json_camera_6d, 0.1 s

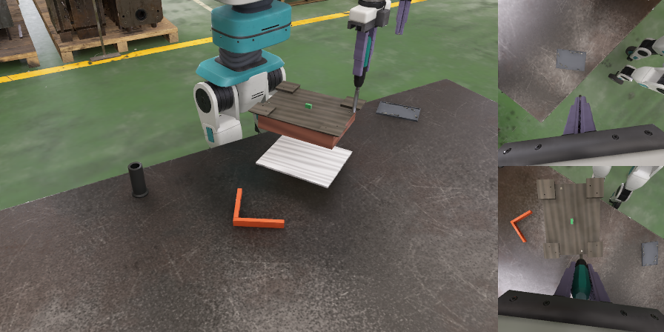R 297 -258 1157, 1 81 59, 64 -45 61, 27. L 540 -488 1573, 1 80 60, -99 -9 13, 2. Base. Camera 802, 0 -81 -59
{"right": {"position": [0.297, -0.258, 1.157], "rotation": [-0.764, -0.378, 0.523, 0.645, -0.454, 0.615], "gripper": 0.027}, "left": {"position": [0.540, -0.488, 1.573], "rotation": [-0.156, 0.596, -0.788, -0.988, -0.090, 0.128], "gripper": 0.002}, "base": [0.000, 0.000, 0.000]}

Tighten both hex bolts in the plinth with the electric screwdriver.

{"right": {"position": [0.297, -0.258, 1.158], "rotation": [-0.764, -0.377, 0.523, 0.645, -0.454, 0.615], "gripper": 0.017}, "left": {"position": [0.540, -0.488, 1.573], "rotation": [-0.156, 0.596, -0.788, -0.988, -0.090, 0.128], "gripper": 0.000}, "base": [0.000, 0.000, 0.000]}
